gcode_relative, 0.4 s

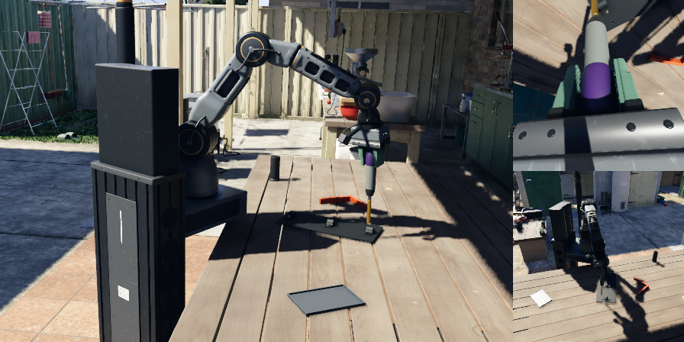R 326 -443 235, 19 -8 -98, 13 99 -5, 35. Base. Camera -1044 -1083 571, 77 59 -25, 62 -79 3

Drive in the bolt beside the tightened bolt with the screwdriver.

G91 G1 X-8.0 Y-3.3 Z-8.1 A1.2 B-1.4 C0.0 S0.0
